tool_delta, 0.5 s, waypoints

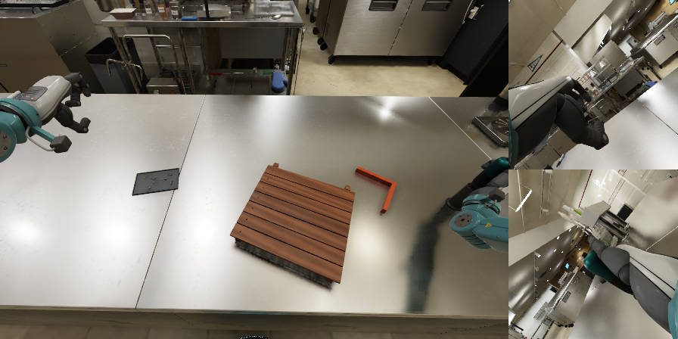R 627 419 421, 1 -20 98, 100 0 -1, 0, tips 68 96 78, 23 60 98, 5 53 94. L -380 276 437, 1 77 64, 0 64 -77, 30, tips 16 -16 107, 16 -78 108, 6 -44 74. Base. Head 0 48. Camera 591, 0 74 67, 100 0 0

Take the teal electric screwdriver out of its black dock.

R508507504499509500500t497500502i499492493m500493491 L500500500500500500499t500501500i500500500m500500500 B500500500
